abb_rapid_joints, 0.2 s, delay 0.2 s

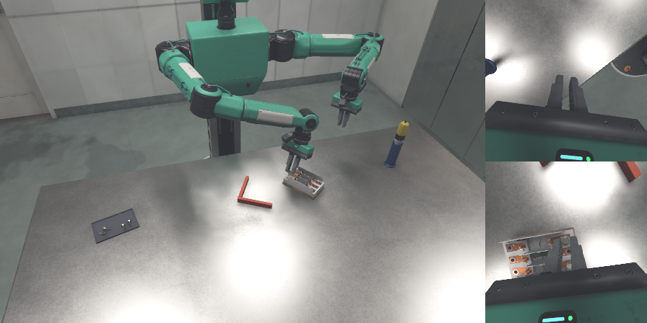R joints 91 -10 -106 75 -98 90 -40, 565 131 67, 20 -29 -94, -81 -58 1, 14. L joints 81 81 -80 125 90 -92 -10, 434 401 153, 0 0 -100, -81 -58 1, 11. Torso joints 559. Base. Camera 1457 -287 943, -74 19 -65, 25 97 -1
T_ROB_R: MoveAbsJ [91.0,-9.7,-106.1,74.9,-98.0,90.2,-40.3], vmax, fine, tool0;
T_ROB_R: g_MoveTo 13.6;
T_ROB_L: MoveAbsJ [81.1,81.0,-79.7,125.3,89.7,-92.1,-10.5], vmax, fine, tool0;
T_ROB_L: g_MoveTo 10.7;
Set_torso [559.3];
Set_base [0.0,0.0,0.0];

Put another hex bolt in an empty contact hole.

T_ROB_R: MoveAbsJ [90.6,-9.2,-106.4,75.8,-99.0,89.1,-39.4], vmax, fine, tool0;
T_ROB_R: g_MoveTo 8.8;
Set_base [0.0,0.1,0.0];
